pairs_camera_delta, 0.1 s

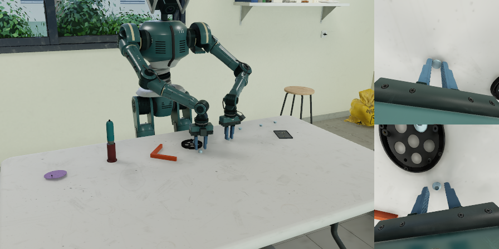R 67 111 1756, -2 93 38, 97 -7 22, 34. L 227 67 1917, -2 94 34, -89 14 -43, 21. Base. Camera 1491, 1 -94 -34

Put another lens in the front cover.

R: position x=+0 y=+12 z=+4 rotation rx=-0.2 ry=+0.0 rz=-0.1 | L: position x=+0 y=+0 z=+0 rotation rx=-0.1 ry=+0.0 rz=+0.1 grip=-4 | base forward=+0 left=+0 turn_left=+0.0
